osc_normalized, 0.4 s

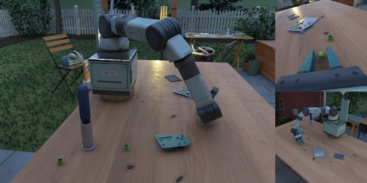R 464 -171 785, 16 90 -41, 98 -18 0, 36. Camera 261 -1102 1241, -12 92 -38, 99 13 0

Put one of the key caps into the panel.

[0.012, 0.043, 0.014, -0.474, 0.083, -0.002, 0.24]
